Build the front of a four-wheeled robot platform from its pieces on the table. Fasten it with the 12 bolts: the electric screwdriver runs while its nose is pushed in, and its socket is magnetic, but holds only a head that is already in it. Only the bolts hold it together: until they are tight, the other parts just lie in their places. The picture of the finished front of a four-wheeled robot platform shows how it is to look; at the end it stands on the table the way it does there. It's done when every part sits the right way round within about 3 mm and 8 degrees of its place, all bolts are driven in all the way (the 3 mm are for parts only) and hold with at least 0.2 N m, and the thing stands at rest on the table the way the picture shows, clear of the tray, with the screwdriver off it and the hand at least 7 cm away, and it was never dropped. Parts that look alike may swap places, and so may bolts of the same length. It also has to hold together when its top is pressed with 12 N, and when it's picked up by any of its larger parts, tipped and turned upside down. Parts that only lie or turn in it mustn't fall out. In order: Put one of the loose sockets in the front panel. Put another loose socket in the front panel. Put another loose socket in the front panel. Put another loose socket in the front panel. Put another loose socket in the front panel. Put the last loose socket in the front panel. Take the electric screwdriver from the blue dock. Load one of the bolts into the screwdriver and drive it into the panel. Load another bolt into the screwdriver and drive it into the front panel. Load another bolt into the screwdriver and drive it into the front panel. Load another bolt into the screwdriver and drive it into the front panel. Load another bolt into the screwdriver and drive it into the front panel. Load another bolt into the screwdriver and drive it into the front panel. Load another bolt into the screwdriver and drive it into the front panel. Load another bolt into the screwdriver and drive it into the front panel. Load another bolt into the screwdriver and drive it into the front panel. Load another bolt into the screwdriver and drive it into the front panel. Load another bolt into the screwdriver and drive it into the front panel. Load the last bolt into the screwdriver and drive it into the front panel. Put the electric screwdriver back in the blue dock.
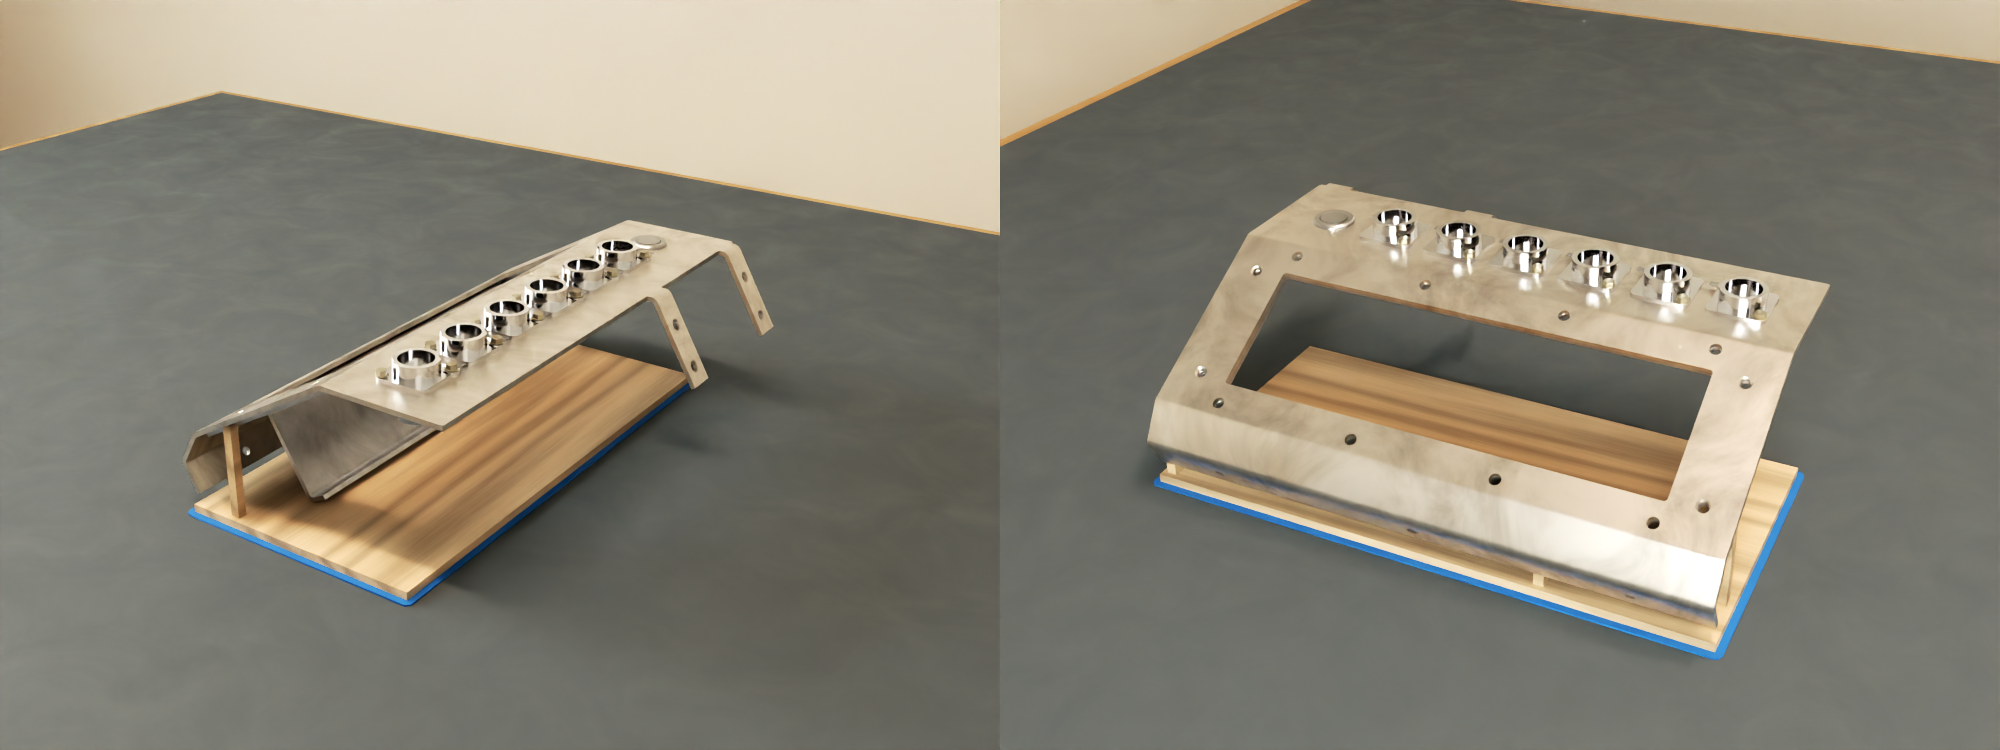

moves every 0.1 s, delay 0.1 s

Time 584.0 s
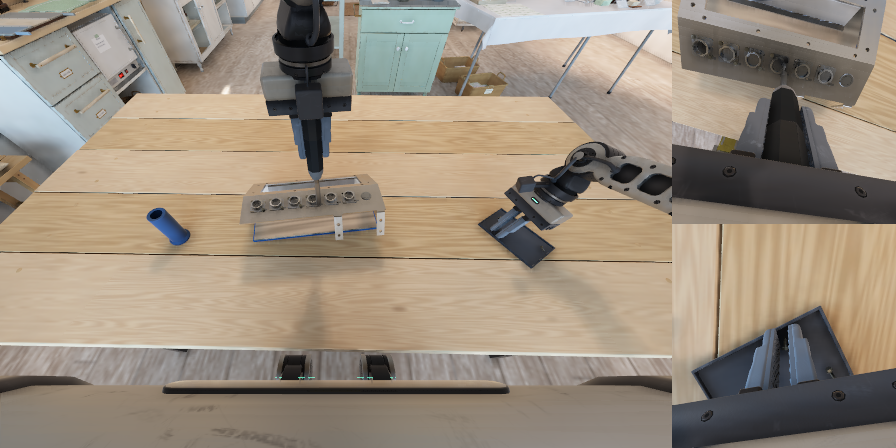C555 R603617328467594490469500595011e623542266 L492559330500600500599500513028e427497301 E500555

R500497500501500496503
R501494500503500492500
R500491500504500488495
R498491499505500484500
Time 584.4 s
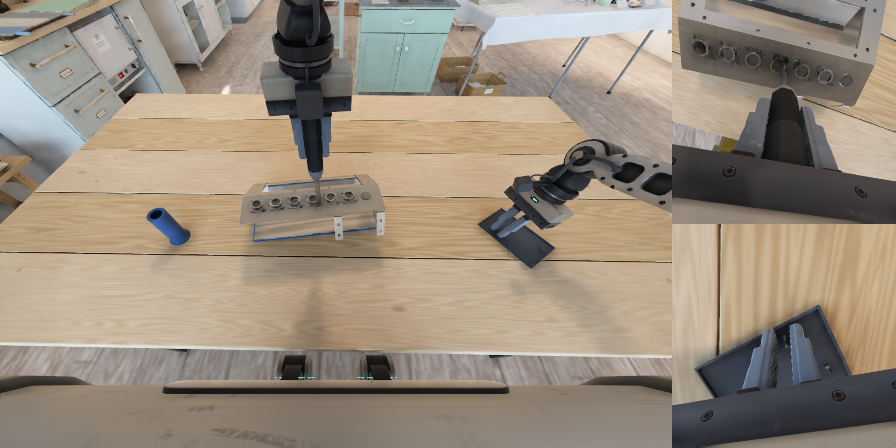C555 R603615329475596492469500595014e624540265 L492559330500600500599500513028e427497301 E500555

R497493499505500485500
R497494499504500488500
R498497499502500493500
hold
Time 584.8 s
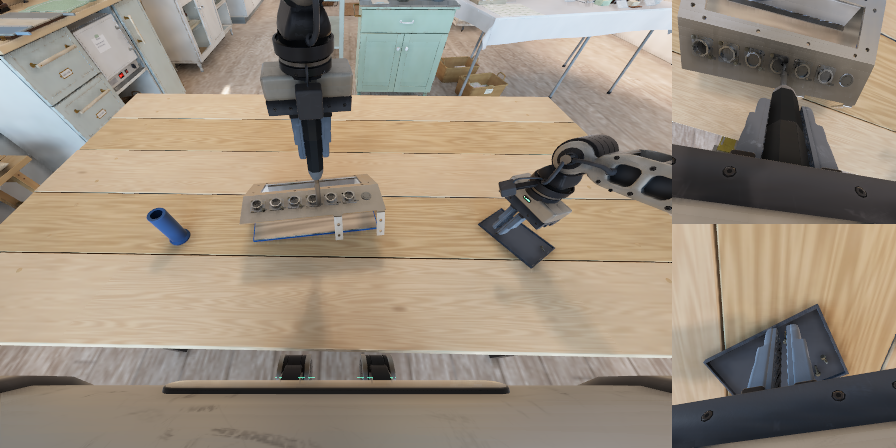C555 R601612328494600499469499595008e625538263 L492559330500600500599500513028e427497301 E500555

hold
hold
hold
hold
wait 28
